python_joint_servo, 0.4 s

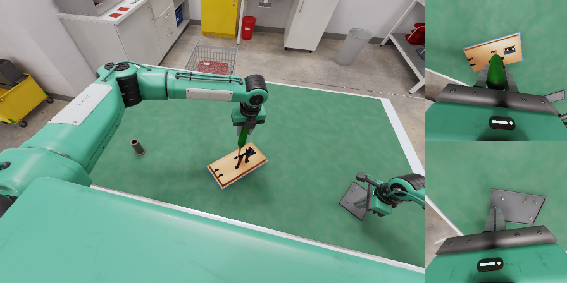R joints 58 75 -97 98 -104 53 -47, 449 -505 57, 1 3 -100, 96 -28 0, 2. L joints 79 17 -92 92 77 -84 96, 571 -6 225, 3 1 -100, 35 -94 0, 33. Torso joints 752. Base. Camera 126 14 773, 56 14 -82, 23 -97 0
right.servo_j([1.016, 1.318, -1.689, 1.711, -1.817, 0.922, -0.815])
right.gripper.move(0.002)
left.servo_j([1.370, 0.295, -1.614, 1.603, 1.345, -1.473, 1.677])
left.gripper.move(0.033)
torso.move(0.752)
base.move(0.000, 0.000, 0.000)

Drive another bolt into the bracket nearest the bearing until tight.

right.servo_j([1.004, 1.275, -1.637, 1.869, -1.815, 0.909, -0.677])
right.gripper.move(0.000)
left.servo_j([1.402, 0.312, -1.572, 1.626, 1.395, -1.514, 1.662])
left.gripper.move(0.023)
